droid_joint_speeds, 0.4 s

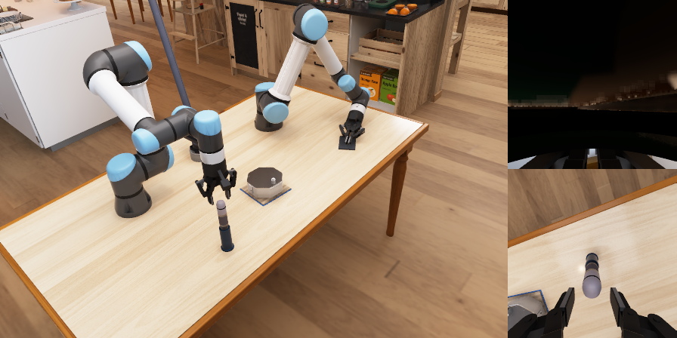R joints -6 -2 108 106 90 14, 534 -332 238, 0 0 -100, -34 -94 0, 50. L joints -55 26 124 98 44 29, 492 507 24, 29 -86 -43, 95 31 1, 6. Camera 1403 -985 1093, -59 56 -58, 72 69 -8

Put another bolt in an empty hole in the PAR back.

[0.00, 0.00, 0.00, 0.00, 0.00, 0.00, 0.42, 0.01, -0.13, 0.03, -0.04, 0.00, 0.06, 1.00]
